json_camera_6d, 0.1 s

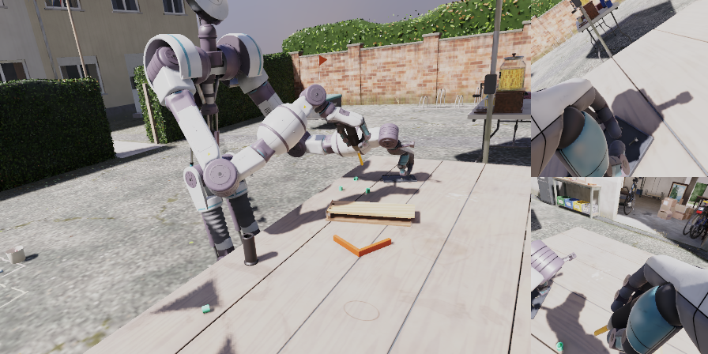R 348 -136 1363, 30 76 58, 88 1 -47, 25, tips 22 36 153, 33 80 153, 8 82 153. L 667 -12 1648, 18 93 31, -65 35 -67, 0, tips 24 -45 133, 27 -72 135, 9 -54 88. Base. Camera 1352, -11 -95 -31
{"right": {"position": [0.348, -0.136, 1.363], "rotation": [0.361, -0.651, 0.668, 0.882, 0.005, -0.472], "gripper": 0.025, "thumb": [0.022, 0.036, 0.153], "index": [0.033, 0.080, 0.153], "middle": [0.008, 0.082, 0.153]}, "left": {"position": [0.667, -0.012, 1.648], "rotation": [0.735, 0.081, -0.674, -0.653, 0.353, -0.670], "gripper": 0.000, "thumb": [0.024, -0.045, 0.133], "index": [0.027, -0.072, 0.135], "middle": [0.009, -0.054, 0.088]}, "base": [0.000, 0.000, 0.000]}

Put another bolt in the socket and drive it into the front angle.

{"right": {"position": [0.348, -0.136, 1.362], "rotation": [0.362, -0.650, 0.669, 0.882, 0.005, -0.472], "gripper": 0.010, "thumb": [0.025, 0.062, 0.144], "index": [0.031, 0.069, 0.150], "middle": [0.008, 0.068, 0.147]}, "left": {"position": [0.665, -0.015, 1.649], "rotation": [0.736, 0.084, -0.672, -0.653, 0.351, -0.671], "gripper": 0.002, "thumb": [0.024, -0.042, 0.134], "index": [0.026, -0.074, 0.136], "middle": [0.009, -0.054, 0.090]}, "base": [0.000, 0.000, 0.000]}
